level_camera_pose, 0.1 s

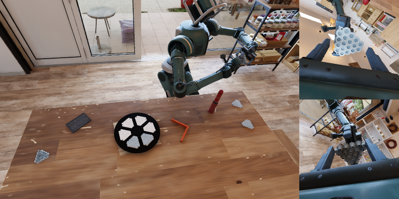R 630 614 936, 65 0 76, 26 -94 -23, 77. L 675 623 945, -65 0 -76, 71 34 -61, 92. Base. Camera 983, 3 75 66, 100 -4 0
R658654484565500576526406477077 L669656486435500424571534439092 B500500500

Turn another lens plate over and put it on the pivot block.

R657654484565500576526406477073 L667656484435500424571534439092
